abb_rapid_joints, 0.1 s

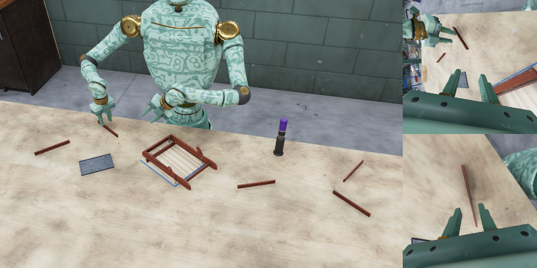R joints 25 52 -30 117 96 -122 22, 389 -312 63, 0 0 -100, -86 51 0, 36. L joints 62 24 -65 103 97 -73 86, 445 -57 173, 0 -70 -71, 0 71 -70, 40. Torso joints 314. Base. Camera 1710 480 1214, -74 -17 -65, -22 98 0
T_ROB_R: MoveAbsJ [25.0,52.0,-30.4,116.8,96.1,-122.0,22.5], vmax, fine, tool0;
T_ROB_R: g_MoveTo 36.5;
T_ROB_L: MoveAbsJ [61.5,23.8,-64.9,103.0,96.8,-73.5,86.1], vmax, fine, tool0;
T_ROB_L: g_MoveTo 40.0;
Set_torso [313.6];
Set_base [0.0,0.0,0.0];

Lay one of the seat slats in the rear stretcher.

T_ROB_R: MoveAbsJ [25.0,48.7,-32.0,114.5,92.2,-121.1,22.1], vmax, fine, tool0;
T_ROB_L: MoveAbsJ [61.5,23.8,-64.9,103.0,96.8,-73.4,86.1], vmax, fine, tool0;
